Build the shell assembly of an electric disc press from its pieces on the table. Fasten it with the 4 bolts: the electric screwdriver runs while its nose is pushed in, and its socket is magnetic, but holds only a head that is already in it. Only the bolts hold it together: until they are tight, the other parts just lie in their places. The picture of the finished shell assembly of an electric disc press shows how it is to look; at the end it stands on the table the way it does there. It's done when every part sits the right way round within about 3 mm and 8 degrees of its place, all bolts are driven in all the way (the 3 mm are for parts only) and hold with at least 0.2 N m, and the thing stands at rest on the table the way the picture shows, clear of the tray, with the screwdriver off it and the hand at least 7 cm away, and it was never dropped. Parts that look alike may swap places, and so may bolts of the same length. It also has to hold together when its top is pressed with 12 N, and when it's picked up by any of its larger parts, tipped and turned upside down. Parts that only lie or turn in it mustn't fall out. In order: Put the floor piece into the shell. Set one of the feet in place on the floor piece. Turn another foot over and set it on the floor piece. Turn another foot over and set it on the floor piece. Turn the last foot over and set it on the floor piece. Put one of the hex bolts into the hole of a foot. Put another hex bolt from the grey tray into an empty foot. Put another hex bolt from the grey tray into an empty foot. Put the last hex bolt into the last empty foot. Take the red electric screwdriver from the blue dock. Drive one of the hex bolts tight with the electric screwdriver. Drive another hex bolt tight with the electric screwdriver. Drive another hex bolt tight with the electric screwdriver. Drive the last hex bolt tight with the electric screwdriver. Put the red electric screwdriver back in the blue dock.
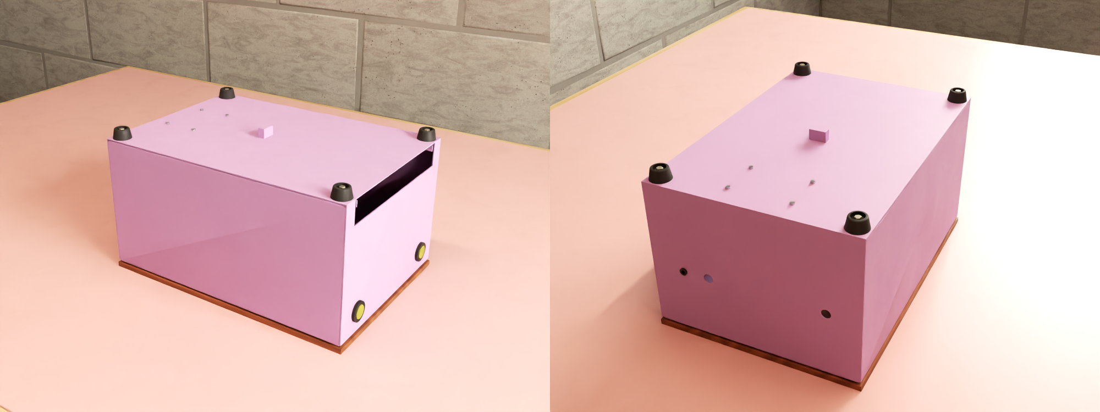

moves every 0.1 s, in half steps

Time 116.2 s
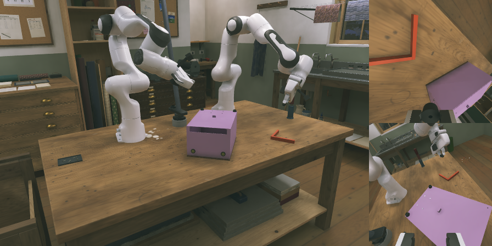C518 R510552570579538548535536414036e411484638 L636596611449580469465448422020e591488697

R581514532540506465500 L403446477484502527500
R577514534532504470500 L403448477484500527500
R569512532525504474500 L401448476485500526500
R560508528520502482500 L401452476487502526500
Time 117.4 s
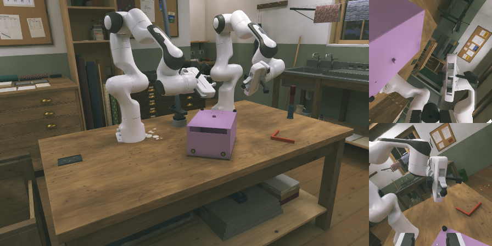C518 R534555581586501550544550425036e422483623 L573565596417526451506416446020e575483710

L405462473482500529500
L408466472485500526500
L410474470487500522500
L424478473493500515500
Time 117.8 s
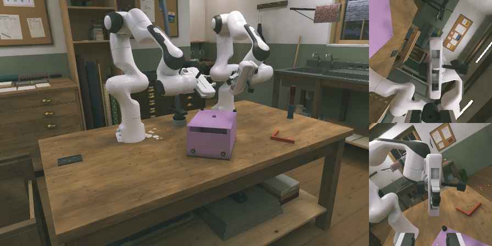C518 R534555581586501550544550425036e422483623 L554558590414504450522413455020e573483708

L439484478496500507500
L460488484497498504500
L475496491
L491500496
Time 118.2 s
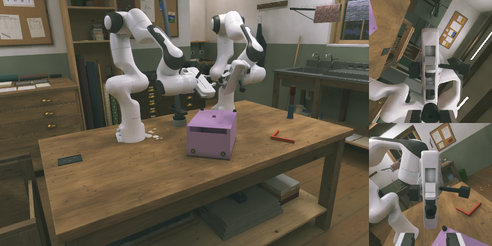C518 R534555581586501550544550425036e422483623 L544555587414500449525413457020e572484707

hold
L500500500
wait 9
R504500503
R509500506
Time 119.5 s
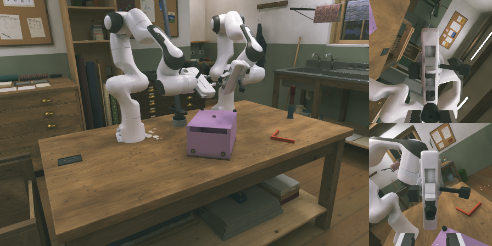C518 R534555581586501550544550425036e422483623 L544555587414500449525413457020e572484707

R518500510
R524500513
R527500516
R527500516
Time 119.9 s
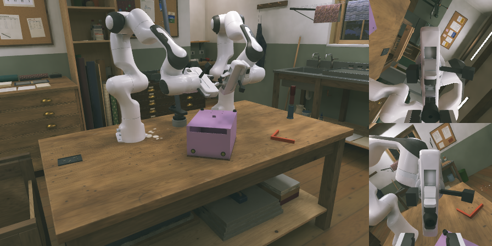C518 R539555583586501551544550425036e424483622 L544555587414500449525413457020e572484707

R522500513
R515500509
R509500506
R507500505
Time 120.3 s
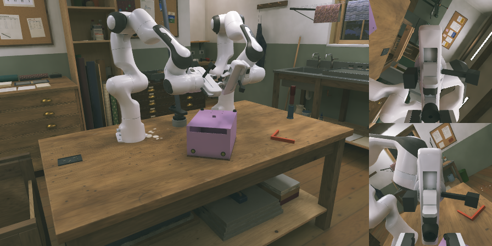C518 R542555586586501551544550425036e425483622 L544555587414500449525413457020e572484707

R505500503
hold
R502500500
R502500500500500500496
